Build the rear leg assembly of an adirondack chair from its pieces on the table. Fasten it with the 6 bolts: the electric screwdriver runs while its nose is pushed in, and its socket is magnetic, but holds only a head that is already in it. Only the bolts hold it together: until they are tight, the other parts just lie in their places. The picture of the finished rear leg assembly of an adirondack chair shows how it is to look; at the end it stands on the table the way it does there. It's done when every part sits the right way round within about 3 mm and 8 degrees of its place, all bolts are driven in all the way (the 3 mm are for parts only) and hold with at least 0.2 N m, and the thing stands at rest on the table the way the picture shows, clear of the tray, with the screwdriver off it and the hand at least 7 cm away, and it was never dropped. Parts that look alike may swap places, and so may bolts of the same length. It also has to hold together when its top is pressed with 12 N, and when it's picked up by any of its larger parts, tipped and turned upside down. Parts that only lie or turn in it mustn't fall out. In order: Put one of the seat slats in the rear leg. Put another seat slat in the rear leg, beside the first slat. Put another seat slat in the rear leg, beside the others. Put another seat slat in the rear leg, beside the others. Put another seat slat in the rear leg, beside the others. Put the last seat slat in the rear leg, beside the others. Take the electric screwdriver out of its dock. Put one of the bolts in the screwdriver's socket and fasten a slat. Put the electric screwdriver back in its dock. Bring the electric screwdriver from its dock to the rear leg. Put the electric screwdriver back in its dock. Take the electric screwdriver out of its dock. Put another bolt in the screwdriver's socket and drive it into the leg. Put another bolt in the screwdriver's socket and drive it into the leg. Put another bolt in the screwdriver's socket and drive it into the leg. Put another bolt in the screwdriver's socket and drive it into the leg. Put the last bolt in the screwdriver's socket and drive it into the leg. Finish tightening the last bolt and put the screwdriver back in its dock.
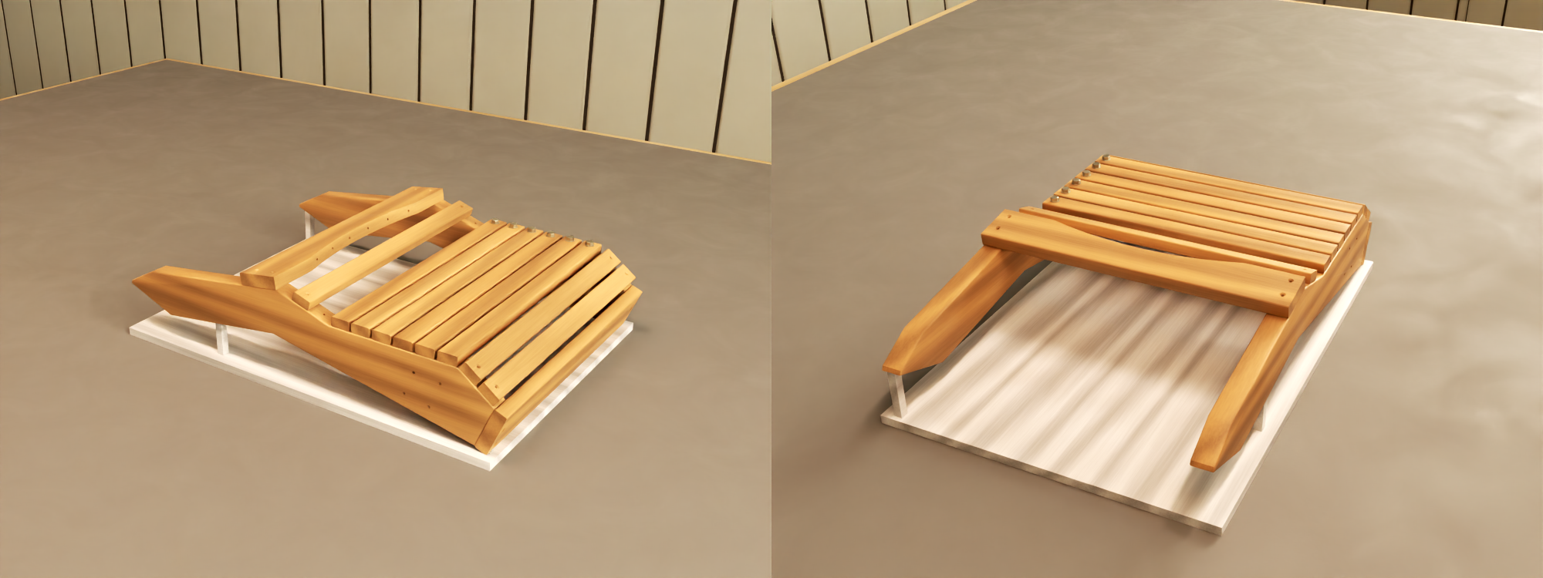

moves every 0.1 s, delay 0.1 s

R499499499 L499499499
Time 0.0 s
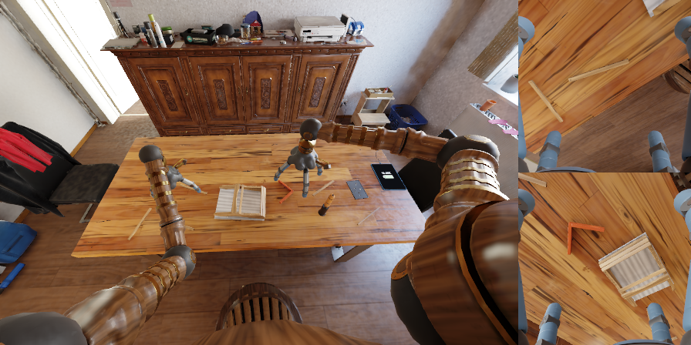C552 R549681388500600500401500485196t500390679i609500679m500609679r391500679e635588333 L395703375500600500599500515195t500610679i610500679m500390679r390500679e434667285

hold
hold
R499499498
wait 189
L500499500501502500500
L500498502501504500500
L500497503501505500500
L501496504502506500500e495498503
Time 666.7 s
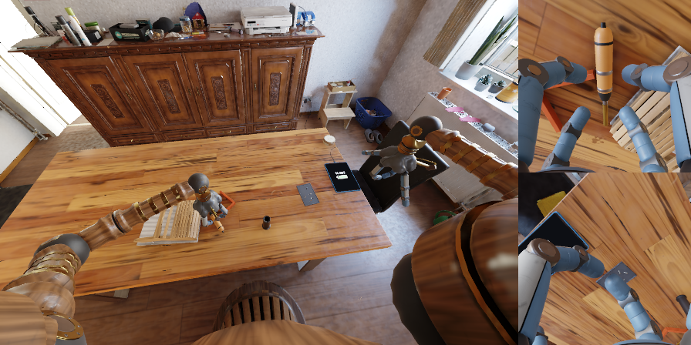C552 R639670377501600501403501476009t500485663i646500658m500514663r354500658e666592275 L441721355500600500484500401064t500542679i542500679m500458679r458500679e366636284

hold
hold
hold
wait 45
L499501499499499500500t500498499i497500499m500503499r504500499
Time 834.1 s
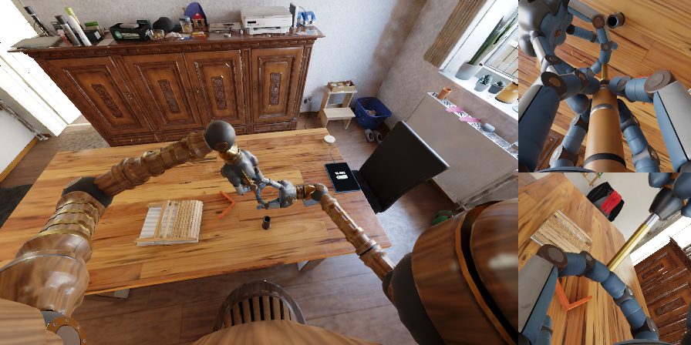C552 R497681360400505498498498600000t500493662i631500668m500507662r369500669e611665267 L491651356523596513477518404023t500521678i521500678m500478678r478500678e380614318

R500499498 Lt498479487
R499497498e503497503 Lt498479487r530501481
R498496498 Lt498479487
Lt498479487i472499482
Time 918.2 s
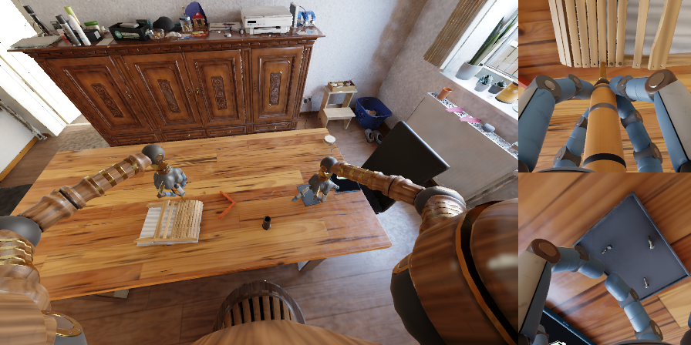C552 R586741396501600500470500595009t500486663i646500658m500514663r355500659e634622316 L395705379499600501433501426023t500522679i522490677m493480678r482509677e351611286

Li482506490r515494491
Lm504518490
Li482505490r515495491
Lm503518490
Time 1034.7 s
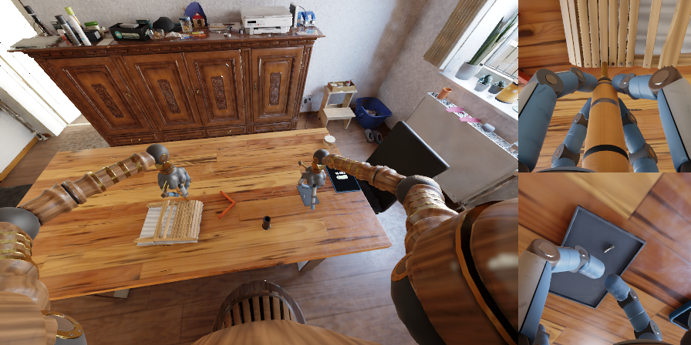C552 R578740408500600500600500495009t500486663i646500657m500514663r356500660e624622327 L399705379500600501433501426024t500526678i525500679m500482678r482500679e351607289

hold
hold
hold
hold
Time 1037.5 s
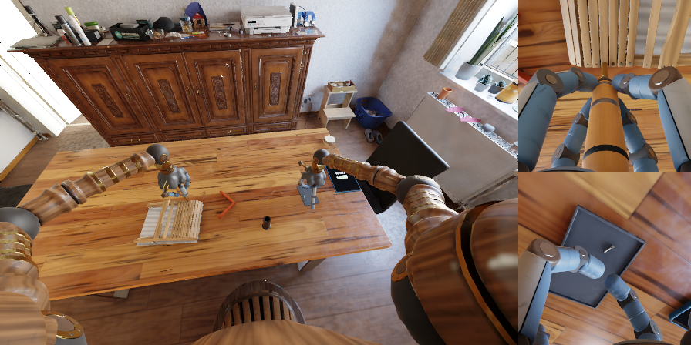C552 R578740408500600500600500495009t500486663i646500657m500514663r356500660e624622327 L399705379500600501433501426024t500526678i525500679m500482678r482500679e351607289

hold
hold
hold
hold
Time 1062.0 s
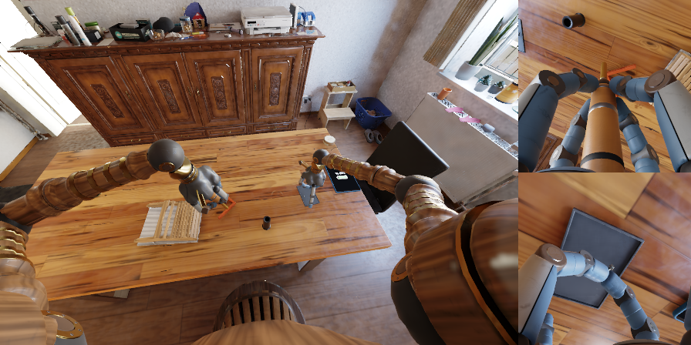C552 R578741408500600500599500489000t500493662i629500670m500507662r372500671e623622327 L460652339523596512470519406023t500521678i523500679m500478678r480501678e350603290

Lt502479487
Lt502478487
Lt502478487
Lt502478487
Lt502478487
Lt502478487
Lt502478487
Lt502478487
Lt502478487
Lt502478487
Lt502478487
Lt502478487
Lt502478487
Lt502478487
Lt502478487
Lt502478487m501529481
Lt502478487
Lt502478487
Lt502478487
Lt502478487
Lt502478487
Lt502478487
Lt502478487r528501482
Lt502478487
Lt502478487
Lt502478487
Lt502478487
Lt502478487
Rm500496498 Lt502478487
Lt502478487
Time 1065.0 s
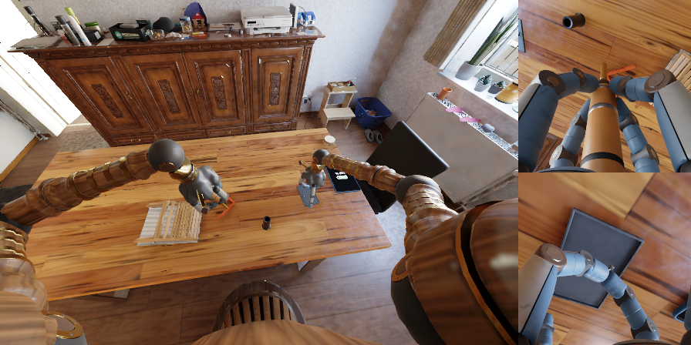C552 R578741408500600500599500489000t500493662i629500670m500507662r372500671e623622327 L460652339523596512470519406023t500521678i523500679m500478678r480501678e349603290

Lt502478487
Rm500496497 Lt502478487
Lt502478487
Lt502478487
Lt502478487r527500482
Lt502478487
Lt502478487
Lt502478487
Lt502478487
Lt502478487
Lt502478487
Lt502478487r527501482
Lt502478487
Lt502478487
Lt502478487
Lt502478487
Lt502478487
Lt502478487
Lt502478487
Lt502478487
Lt502478487
Lt502478487
Lt502478487
Lt502478487
Lt502478486
R498496498500499500500 Lt502478487
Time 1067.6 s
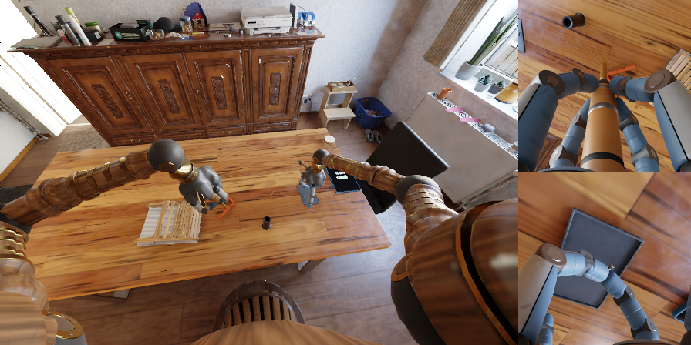C552 R578741408500600500599500489000t500492663i629500670m500507663r372500671e623622327 L460652339523596512470519406023t500521678i523500679m500478678r480501678e349603290

R496491497500498500500i499500500r502500501 Lt502478487
R494482495500496500500i498500501r504500502 Lt502478487
R492474493500495500500i497500502m500497498 Lt502478487
R489466491500492502500i497500502r501500501e512484501 Lt502478487
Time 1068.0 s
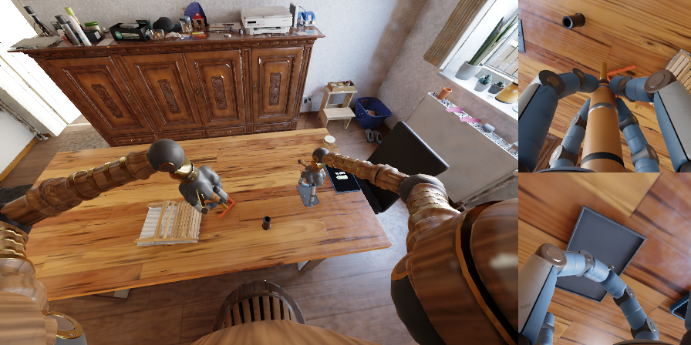C552 R576735407500600500600500493000t500492663i628500671m500507663r374500672e625621326 L460652338523596512470519406023t500521678i523500679m500478678r480501678e349603290

R485460488499489504500i499500501m500498498r499500500 Lt502478487
R480459485500486508500i501500499r498500499 Lt502478487
R475463482501482514500t500502498i502500498r498500498e519492486 Lt502478487
R470468478503479521500i503500498m500498499r497500498 L500498498t502478487
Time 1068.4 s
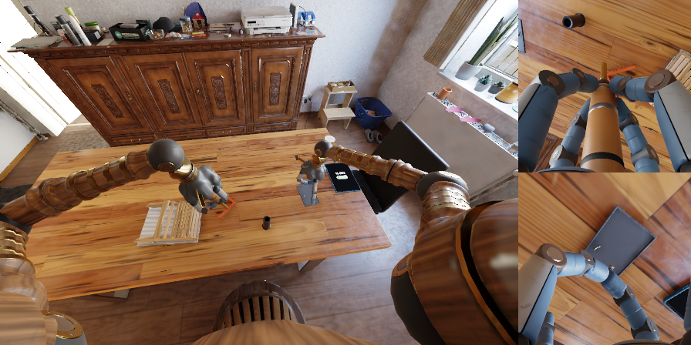C552 R569719402491600500599509512000t500493662i626500672m500507662r374500672e633614324 L460652339523596512470519406023t500521678i523500679m500478678r480501678e350603290

R465470476505476527500 Lt502478487r527500483
R462471473508475530500i502500499r497500499e513522462 Lt503478487
R461473472511475531500i501500499 Lt503478487
R461474473514476532500i501500499r499500499 Lt503478487
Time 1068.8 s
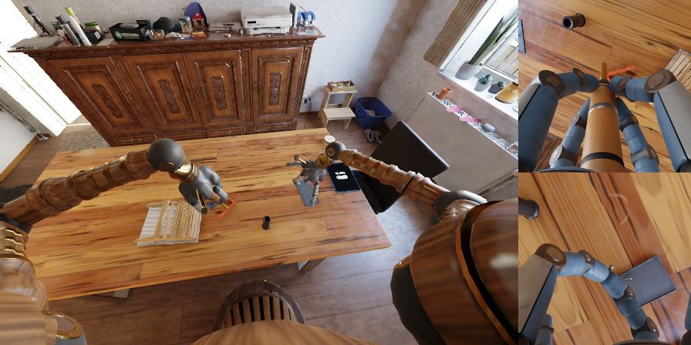C552 R552706391454589500578540548000t500492662i629500670m500507663r370500670e642618310 L460652339523596512470519406023t500521678i523500679m500478678r480501678e349603290

R460476473517478532500r499500499 Lt503478487
R458478472520480532500i501500499r499500499 Lt503478487
R456482470522482531500e472554458 Lt503478487
R455486469524485530500 Lt503478487
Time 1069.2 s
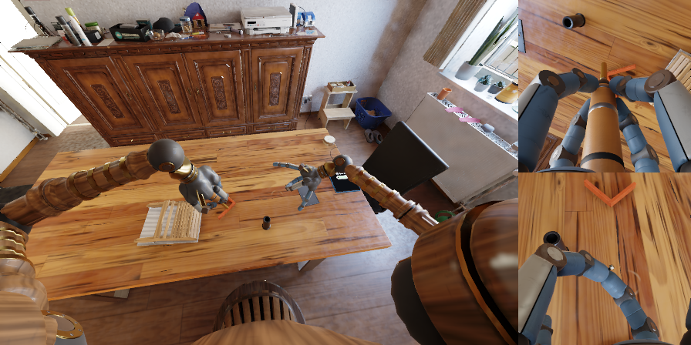C552 R533695379419559499534548581000t500493662i630500669m500507663r369500669e639637290 L460652339523596512470519406023t500521678i523500679m500478678r480501678e349603290

R456490469526487529500i501500500 Lt503478487i468501480r526501483
R456491471526490528500e449547465 Lt503478487
R455490475525494526500 Lt503478487
R458491479521496521500 Lt503478487
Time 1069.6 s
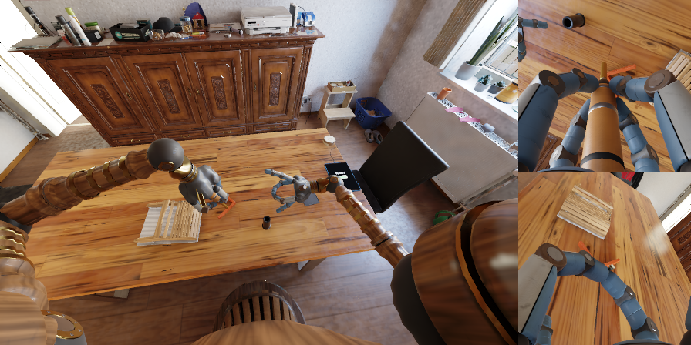C552 R514688366402521499503520598000t500493662i632500669m500507663r369500669e621658272 L460652339523596512470519406023t500521678i523500679m500478678r480501678e349603291

R465493485515498515500e466519491 Lt503478487i467501480
R475496490509499509500e486506500 Lt503478487
R485499495e498500506 Lt503478487
R492500497e502499507 Lt503478487i468501480
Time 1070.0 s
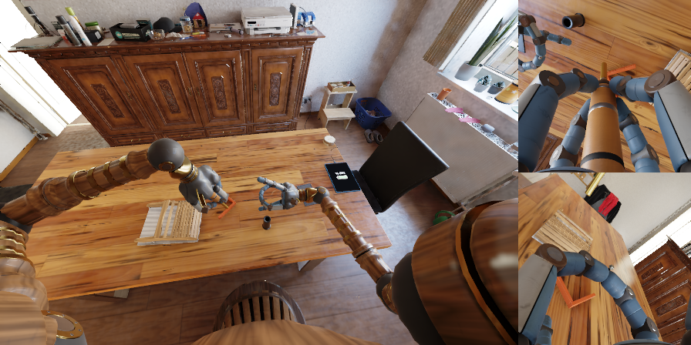C552 R500685361400501499499500600000t500493662i631500669m500507663r369500669e607668265 L460652339523596512470519406024t500521678i523500679m500478678r480501678e350603291

R498500498500500500500 Lt503478487
Lt503478487r526500483
Lt503478486
R500499499 Lt503478486
L501499499t503478486
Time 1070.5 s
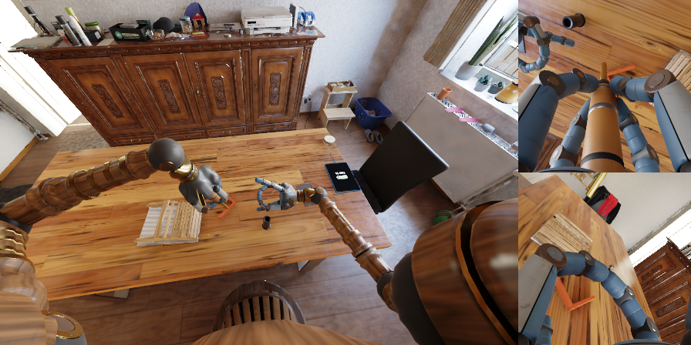C552 R499685360400501498498500600000t500493662i631500669m500507663r369500669e608667266 L460652339523596512470519406023t500521678i523500679m500478678r480501678e350603291

L506499503t503478487
L513498507t503478487
L523497512t503478487
L532497516500499500500t503478486e525497536
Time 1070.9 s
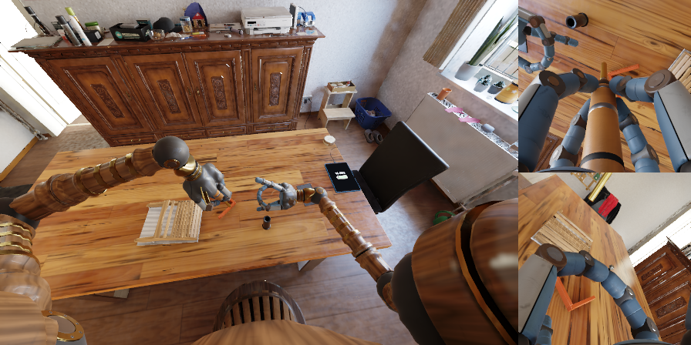C552 R499685361400501498498500600000t500493662i631500669m500507663r369500669e608667266 L464652342523596512470519406023t500521678i523500679m500478678r480501678e352603294

L537497519t503478486
L537497520t503478487
L533498517t503478487
L528499514t503478487e524497523
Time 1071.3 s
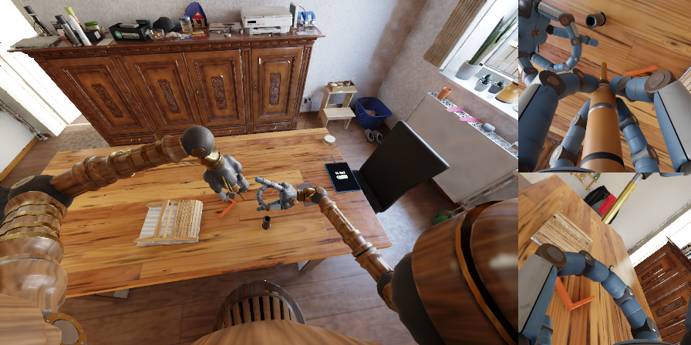C552 R498685360400501498498500600000t500493662i631500669m500507663r369500669e608667266 L481651351523597512471518406023t500521678i523500679m500478678r480501678e367602313

L522498511t503478487m502529481
L518498508t503478487
L513499505t503478486
L508499503t503478486
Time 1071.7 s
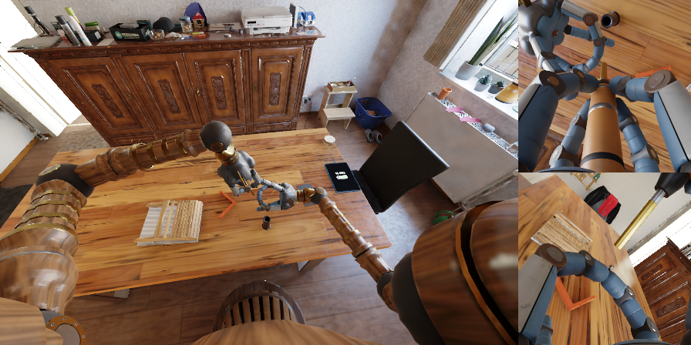C552 R498685360400501498498500600000t500493662i631500669m500507663r369500669e607667266 L489651355523597512471519406023t500521678i523500679m500478678r480501678e374602319

L503498500t503478487
Lt503478487
Lt503478487
Lt503478487
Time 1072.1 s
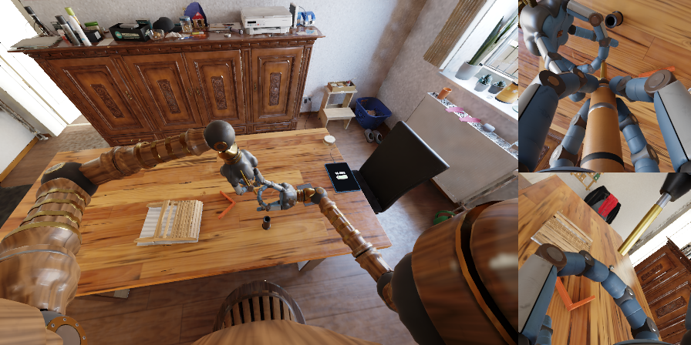C552 R498685360400501498498500600000t500493662i631500669m500507663r369500669e607667266 L491651356523596512471519406023t500521678i523500679m500478678r480501678e376602321

L500499499t503478487
Lt503478487
Lt503478487
Lt503478487
Lt503478487
Lt503478487
Lt503478487
Lt503478487
Lt503478487
Lt503478487r525500484
Lt503478487
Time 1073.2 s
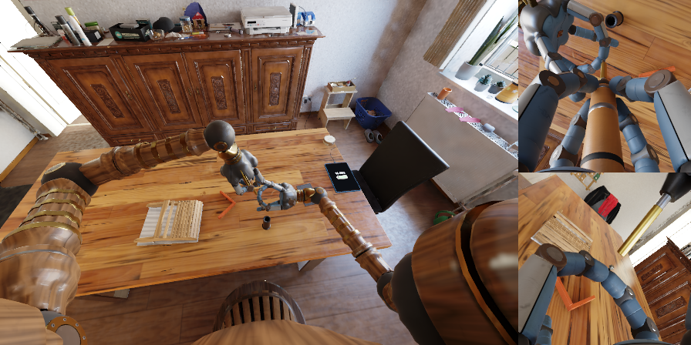C552 R498685360400501498498500600000t500493662i631500669m500507663r369500669e607667266 L491651356523596512471519406023t500521678i523500679m500478678r480500678e376602321

Lt503478487
Lt503478487
Lt503478487r525501484
Lt503478487
Lt503478487
Lt503478487
Lt503478487
Lt503478487
Lt503478487m501529482
Lt503478487
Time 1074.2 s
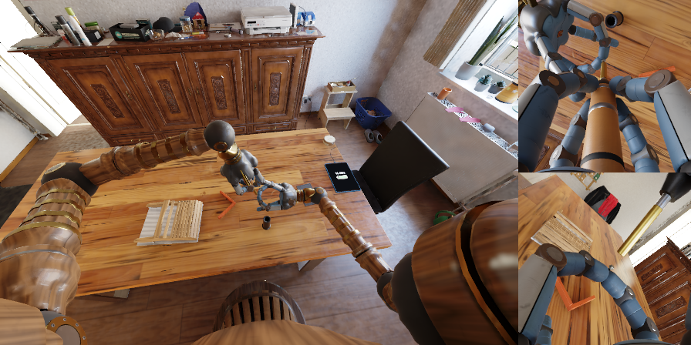C552 R498685360400501498498500600000t500493662i631500669m500507663r369500669e607667266 L491651356523596512471519406023t500521678i523500679m500478678r480500678e376602321

Lt503478487
Lt503478487i467501479m501529481
Lt503478487
Lt503478487
Lt503478487i468501480
Rt500502499 Lt503478487
Lt503478487
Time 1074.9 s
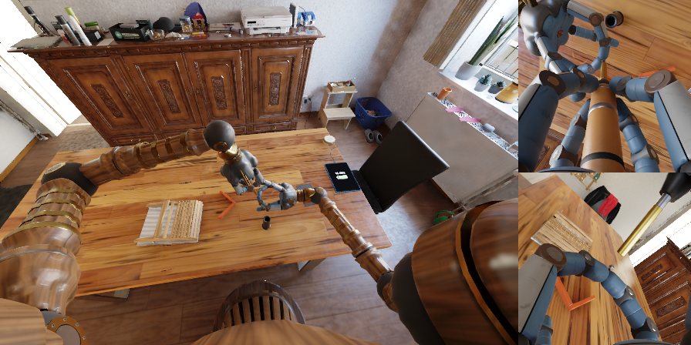C552 R498685360400501498498500600000t500493662i631500669m500507663r369500669e607667266 L491651356523596512471519406023t500521678i523500679m500478678r480501678e376602321

Lt503478487i467501479
Rt500501499 Lt503478487
Lt503478487
Lt503478487i468501480
R499498498 Lt503478487
R499496498501500499500 Lt503478487
R499494498501500498500 Lt503478487i467501479
